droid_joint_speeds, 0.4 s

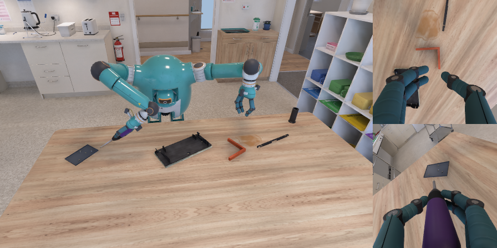R joints 139 48 -119 102 99 -105 -74, 479 -263 911, -6 -77 -63, -84 38 -39, 24, tips 0 -20 144, 12 20 146, -12 22 146. L joints 107 85 -55 87 -80 110 54, 522 379 1023, 0 0 -100, 91 41 0, 24, tips 0 21 145, 12 -20 147, -12 -20 147. Torso joints 382. Base. Camera 1442 -44 1586, -83 12 -55, 14 99 0

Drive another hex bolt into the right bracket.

[0.20, -0.12, 0.26, 0.25, 0.16, 0.23, -0.03, 0.93, 0.000, 0.000, 0.000, 0.000, 0.000, 0.000, 0.000, 0.000, 0.000, -0.02, 0.00, -0.01, 0.00, 0.00, -0.01, 0.00, 0.81, 0.000, 0.000, 0.000, 0.000, 0.000, 0.000, 0.000, 0.000, 0.000, 0.005, 0.000, 0.000, 0.000]
